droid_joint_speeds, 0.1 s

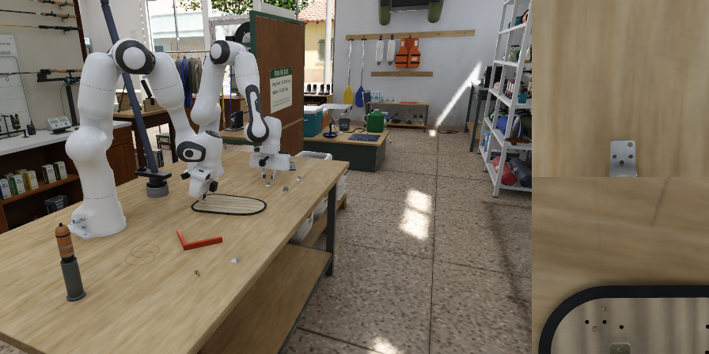R joints 33 16 18 150 12 25 32, 283 -45 46, -25 -3 -97, -13 99 0, 12. L joints -15 15 25 156 46 12 56, 435 299 49, 1 -26 -97, -100 -4 1, 34. Camera 1134 -1221 605, -40 86 -32, 91 42 -2

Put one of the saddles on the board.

[0.02, 0.10, -0.01, -0.01, -0.02, -0.09, 0.02, 0.86, 0.00, 0.00, 0.00, 0.00, 0.00, 0.00, 0.00, 0.58]
